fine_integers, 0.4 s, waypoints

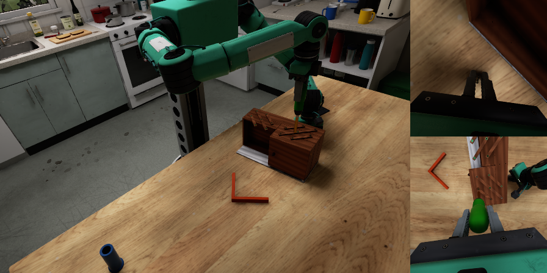R 621 -60 1111, 0 0 -100, -21 98 0, 34. L 585 114 775, 16 -18 -97, -74 -68 0, 12. Base. Camera 1002 -740 1544, -63 47 -61, 65 75 -10
62073,-5957,111110,3338,-31235,-48,3398,58518,11364,77531,27710,-12140,3336,1153,0,0,0

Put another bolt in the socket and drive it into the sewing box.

62039,-5943,111210,3340,-31244,-41,41,58483,11354,77307,27748,-12173,3452,751,-3,-3,-4
